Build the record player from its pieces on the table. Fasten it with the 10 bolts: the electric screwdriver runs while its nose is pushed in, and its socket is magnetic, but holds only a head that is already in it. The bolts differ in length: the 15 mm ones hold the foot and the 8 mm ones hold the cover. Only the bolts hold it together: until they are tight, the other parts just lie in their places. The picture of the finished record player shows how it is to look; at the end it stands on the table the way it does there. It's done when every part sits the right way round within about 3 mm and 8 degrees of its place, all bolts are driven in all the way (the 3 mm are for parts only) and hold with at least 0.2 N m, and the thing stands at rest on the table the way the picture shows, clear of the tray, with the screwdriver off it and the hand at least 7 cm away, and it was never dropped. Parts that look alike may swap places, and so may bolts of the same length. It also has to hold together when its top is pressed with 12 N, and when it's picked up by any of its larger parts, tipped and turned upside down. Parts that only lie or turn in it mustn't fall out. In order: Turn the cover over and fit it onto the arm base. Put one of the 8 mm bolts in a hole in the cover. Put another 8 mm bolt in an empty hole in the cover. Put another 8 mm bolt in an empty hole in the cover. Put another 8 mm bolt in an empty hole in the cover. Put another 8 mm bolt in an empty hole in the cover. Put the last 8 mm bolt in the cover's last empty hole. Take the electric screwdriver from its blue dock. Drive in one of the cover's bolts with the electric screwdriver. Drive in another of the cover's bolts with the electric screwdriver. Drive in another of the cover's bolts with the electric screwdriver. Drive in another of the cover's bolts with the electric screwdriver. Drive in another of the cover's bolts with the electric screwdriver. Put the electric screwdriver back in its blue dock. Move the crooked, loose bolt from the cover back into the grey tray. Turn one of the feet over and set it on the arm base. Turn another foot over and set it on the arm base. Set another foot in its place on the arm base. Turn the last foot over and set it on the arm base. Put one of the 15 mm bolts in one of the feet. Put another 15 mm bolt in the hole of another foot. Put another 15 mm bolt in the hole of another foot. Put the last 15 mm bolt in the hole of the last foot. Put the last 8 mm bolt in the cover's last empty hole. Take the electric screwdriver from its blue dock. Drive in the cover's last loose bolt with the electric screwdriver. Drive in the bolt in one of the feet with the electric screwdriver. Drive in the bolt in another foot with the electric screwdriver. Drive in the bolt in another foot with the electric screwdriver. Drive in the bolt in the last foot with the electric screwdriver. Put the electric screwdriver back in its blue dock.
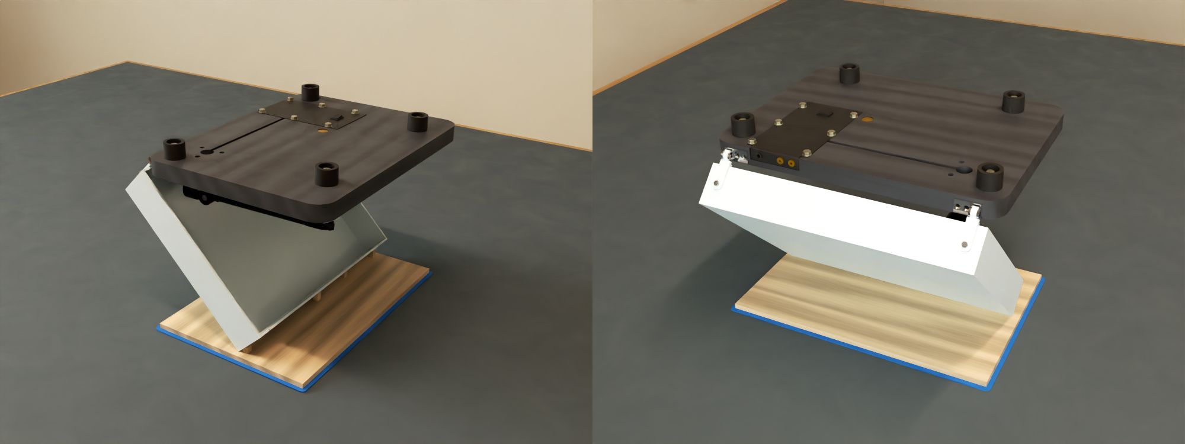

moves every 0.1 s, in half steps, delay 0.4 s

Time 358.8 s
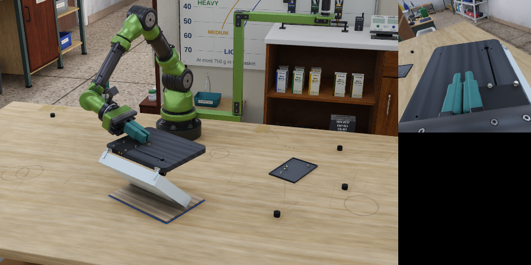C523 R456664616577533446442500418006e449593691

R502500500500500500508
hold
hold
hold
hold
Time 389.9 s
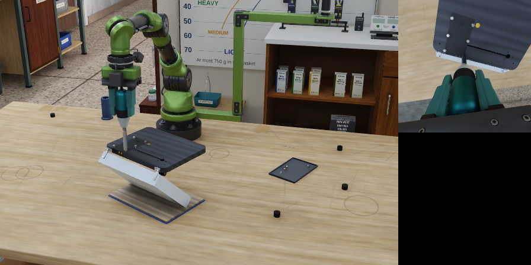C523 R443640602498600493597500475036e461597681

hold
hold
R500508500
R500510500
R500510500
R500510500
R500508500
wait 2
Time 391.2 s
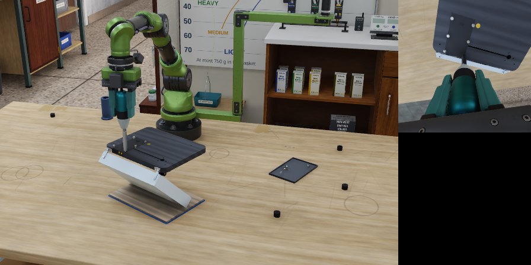C523 R443641602498600493597500475036e461597681

R500508500
hold
hold
hold
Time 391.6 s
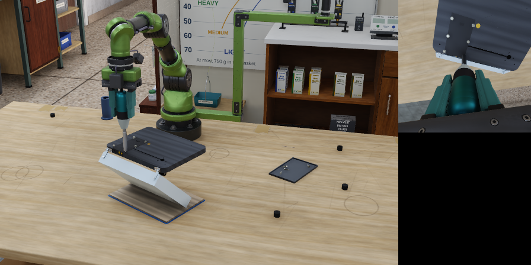C523 R443641602498600493597500475036e461598680

hold
hold
hold
R500508498
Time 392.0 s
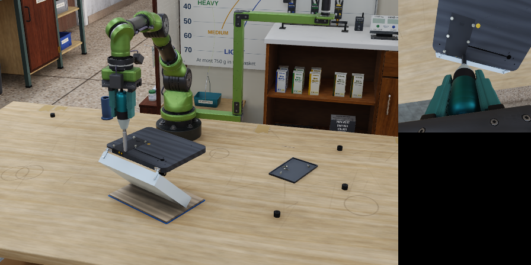C523 R443641602498600493597500475036e461597681

hold
hold
R500508500
hold
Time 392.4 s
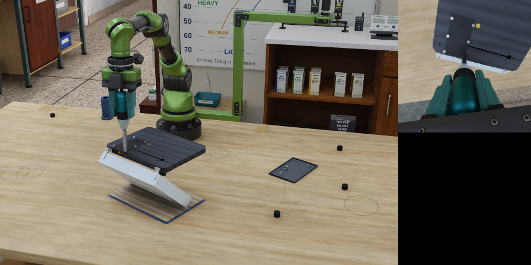C523 R443642602498600493597500475036e461597681

R500508500
hold
hold
R500508498
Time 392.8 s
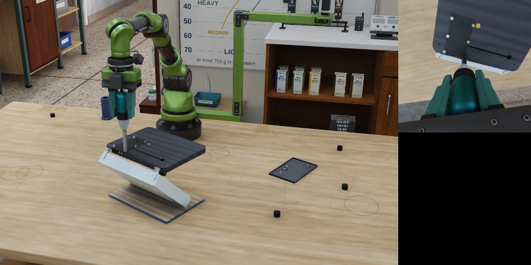C523 R443642602498600493597500475036e461597681

hold
hold
R498508500
hold
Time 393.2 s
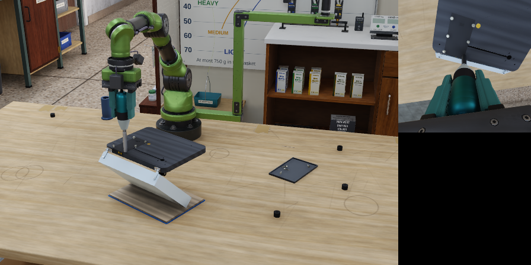C523 R443642602498600493597500475036e461597681

hold
hold
hold
hold
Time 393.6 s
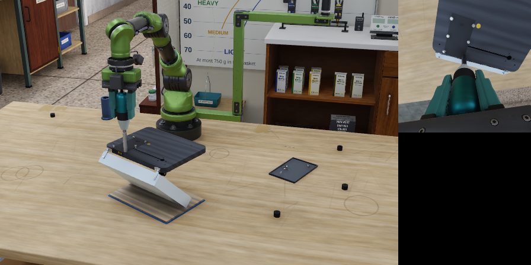C523 R443642602498600493597500476036e461597681

hold
hold
hold
hold
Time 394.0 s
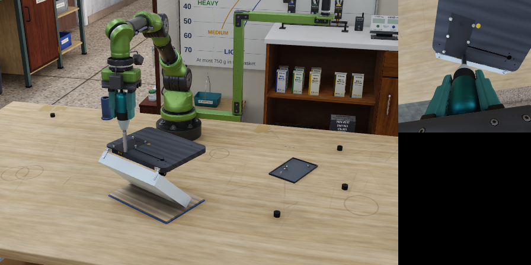C523 R442642602499600493597500475036e461597681

hold
hold
hold
hold
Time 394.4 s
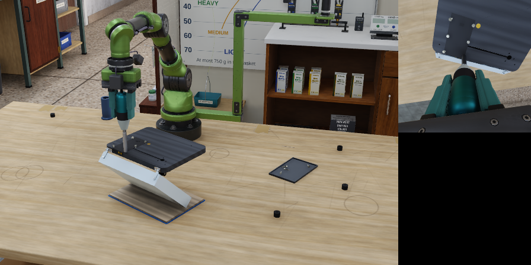C523 R442642602499600493597500475036e460597681

R498504500
R498498500
R498494500
R498492500
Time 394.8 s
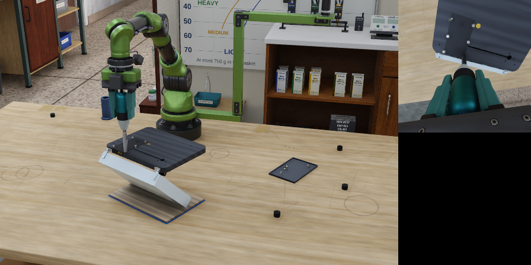C523 R442642602499600493597500475036e461597681

R496488502
R491482507
R480484519
R466486529
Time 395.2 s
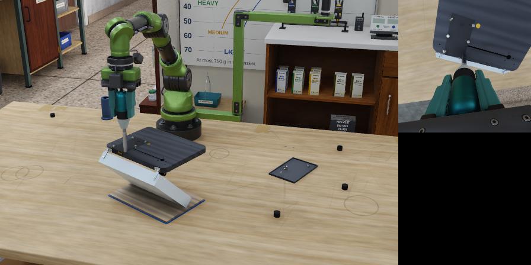C523 R442641602499600493597500475036e460598680

R457492535
R464498529
R476504520
R489504511
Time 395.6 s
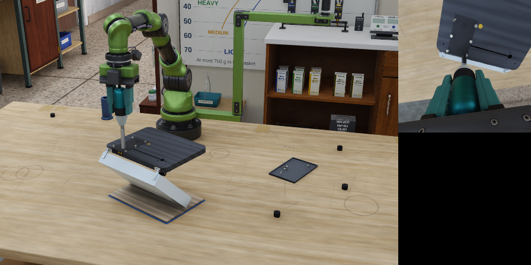C523 R440639604498600493597500475036e460597682

hold
hold
hold
hold
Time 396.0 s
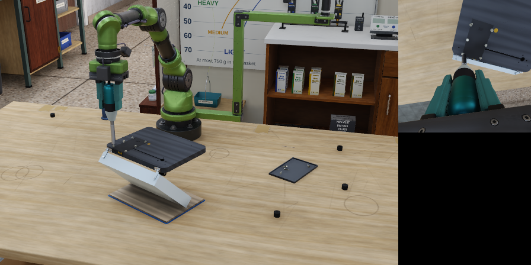C523 R433639610498600493597500475036e458594687

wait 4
R500502500
R500508500
R500508502
hold
R500502500
